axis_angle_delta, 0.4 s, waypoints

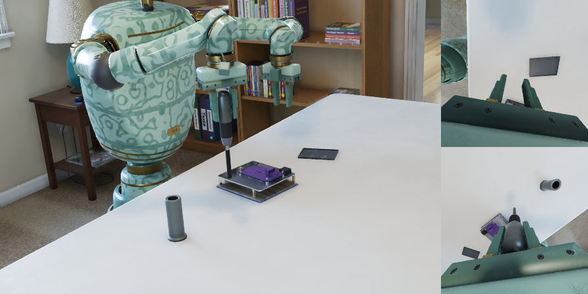R 593 -275 1031, -1 0 -100, -55 -83 0, 36. L 460 189 921, 0 0 -100, 100 0 0, 34. Base. Camera 1507 -1424 1476, -59 73 -34, 79 61 -8

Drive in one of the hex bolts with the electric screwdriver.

right position: 2.7 8.8 -1.6; rotation: -0.01 0.00 1.00 13.4; gripper: 2.6
left position: 0.0 0.0 0.0
base: 0.0 0.0 0.0
